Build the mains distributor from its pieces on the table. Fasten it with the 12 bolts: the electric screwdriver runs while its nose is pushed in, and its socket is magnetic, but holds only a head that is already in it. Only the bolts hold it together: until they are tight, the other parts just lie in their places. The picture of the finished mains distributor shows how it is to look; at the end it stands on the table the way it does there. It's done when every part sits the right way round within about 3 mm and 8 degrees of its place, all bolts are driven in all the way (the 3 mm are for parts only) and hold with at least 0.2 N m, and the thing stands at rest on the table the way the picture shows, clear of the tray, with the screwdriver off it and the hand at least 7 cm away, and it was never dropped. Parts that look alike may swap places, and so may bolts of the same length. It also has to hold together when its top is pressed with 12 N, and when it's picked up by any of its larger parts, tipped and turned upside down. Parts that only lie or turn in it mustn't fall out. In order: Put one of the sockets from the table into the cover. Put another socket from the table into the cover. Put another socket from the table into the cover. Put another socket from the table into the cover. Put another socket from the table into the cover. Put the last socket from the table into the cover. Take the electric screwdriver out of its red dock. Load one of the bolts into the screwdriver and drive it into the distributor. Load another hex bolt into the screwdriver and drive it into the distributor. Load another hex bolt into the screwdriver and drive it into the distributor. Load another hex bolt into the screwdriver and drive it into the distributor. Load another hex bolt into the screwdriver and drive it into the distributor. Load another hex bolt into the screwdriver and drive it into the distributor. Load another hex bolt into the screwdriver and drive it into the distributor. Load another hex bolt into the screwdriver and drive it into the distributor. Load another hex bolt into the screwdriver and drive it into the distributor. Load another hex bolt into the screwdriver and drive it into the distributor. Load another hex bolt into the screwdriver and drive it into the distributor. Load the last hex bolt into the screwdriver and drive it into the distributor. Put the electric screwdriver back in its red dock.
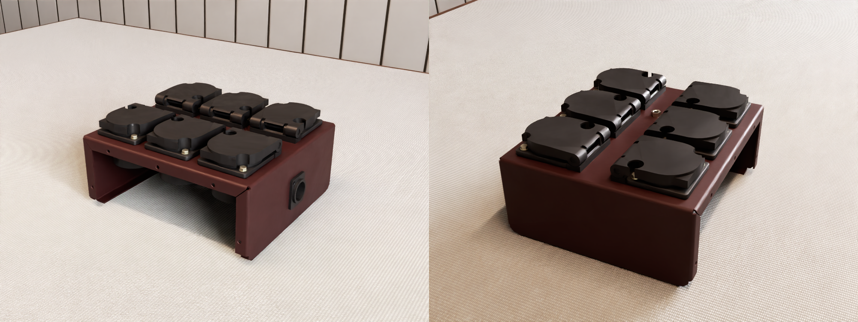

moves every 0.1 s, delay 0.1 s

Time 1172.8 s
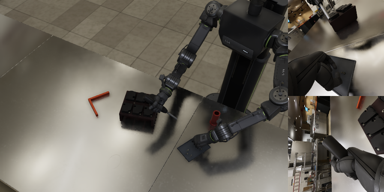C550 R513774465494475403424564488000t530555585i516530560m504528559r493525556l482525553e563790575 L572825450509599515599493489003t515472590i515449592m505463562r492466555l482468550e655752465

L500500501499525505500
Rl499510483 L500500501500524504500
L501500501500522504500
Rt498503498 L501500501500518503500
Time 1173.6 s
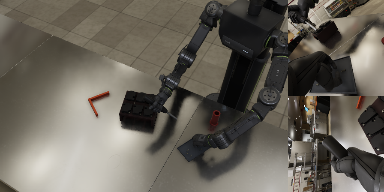C550 R512774465494475403424564488000t530555586i516530560m504528559r493525556l482524553e563790575 L571826450506599511586500449003t515472590i515449592m505463562r492466555l482468550e645758470

Rm500509488
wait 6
Rt498504497
Rm500509489
hold
Rl500510484
hold
hold
Rt499503499
hold
L502499502
Ri502507487 L504500505500499500500
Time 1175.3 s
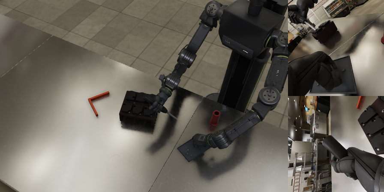C550 R512774465494475403424564488000t530555585i516530560m505528559r493525556l482525553e563790575 L571826450507599511586500449003t515472590i515449592m505463562r492466555l482468550e645758470

L507502507
Rt498504498l499510484 L508505508500498500500
L507506507
L504507506
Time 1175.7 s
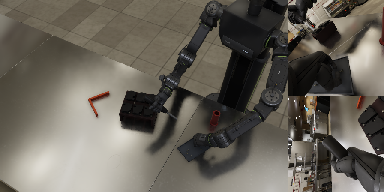C550 R512774465494475403424564488000t530555586i517530560m505528559r493525556l482525553e563790575 L573827451506599511586500450003t515472590i515449592m505463562r492466555l482468550e648758469

L502506503
L501505502
hold
L501501502
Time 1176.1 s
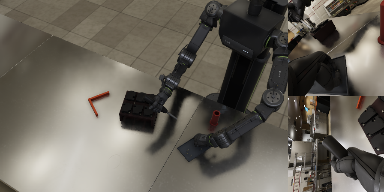C550 R512774465494475403424564488000t530555586i517530560m505528559r493525556l482525553e563790575 L574829452506599511587500450003t515472590i515449592m505463562r492466555l482468550e649760469

L501500502
hold
Ri501508487
hold
hold
Rt498505497
Rm500509490 Lt500499501
Li500501501
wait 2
L500501501t499500500
Lt499498500i500503500
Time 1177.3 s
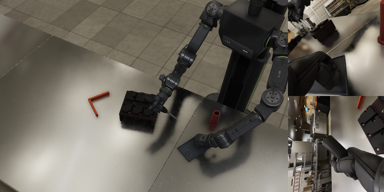C550 R513774465494475403424564488000t530555586i516530560m505528560r493525556l482525553e563790575 L574830452506599511587500450002t515471591i515450592m505463562r492466555l482468550e649760469

Lt500496500i501505500
Li500505500
Rm500509489 Lt500497500i500505500
Rr498512486 Lt500497500
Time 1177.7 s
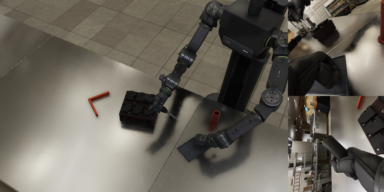C550 R512774465494475403424564488000t530555586i516530560m505528560r493525556l482525553e563790575 L573830452506599511587500450000t515468590i516454592m505463562r492466555l482468550e648760470

Lt500501500i500501500
Lt501498498i501503498m500500499r500500499l500499499
Lm500500497r500500498l500500498
Lt501496498i501504498r500500497
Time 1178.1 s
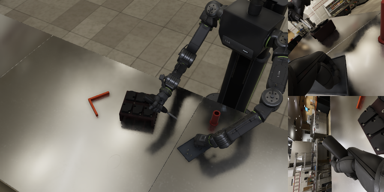C550 R512774465494475403424564488000t530555586i516530560m505528559r492525556l482525553e563790575 L573830452506599511587500450000t515467590i516456591m505463562r492466555l482467549e648760470

Lm500500497l500500498
Lm500500497r500500498l500500498
Rr499512487 Lt500497499r500500498l500499498
Lm500500498
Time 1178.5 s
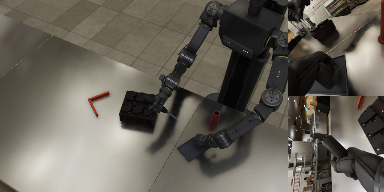C550 R513774465494475403424564488000t530555586i516530560m505528559r492525556l482525553e563790575 L573830452506599511587500450000t515467589i517456591m505463558r492466552l482467547e648760470

L501498502r500499498l500499499
Rm499509489 L501496502m500500499l500499499
L501495501t500498500i500503499
L501493501
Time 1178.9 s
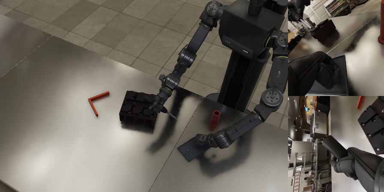C550 R512774465494475403424564488000t530555586i516530560m505528559r493525556l482525553e563790575 L573830452506599511587500450000t515467590i517456591m505463556r492466550l482466545e649760469

L501492501i500502499
Rm500509489
Lm500500501
Lr499500501l500500501
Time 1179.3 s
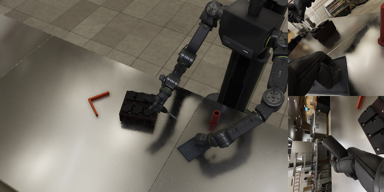C550 R513774465494475403424564488000t530555586i516530560m504528559r493525556l482525553e563790575 L573828452506599511587500450000t515467590i516456592m505463555r492465550l482466545e649759469

L500498502
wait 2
Lm500500501
hold
Rt499504497
Rl500510485 Ll501501500
Rm500509489
hold
Lt501499499
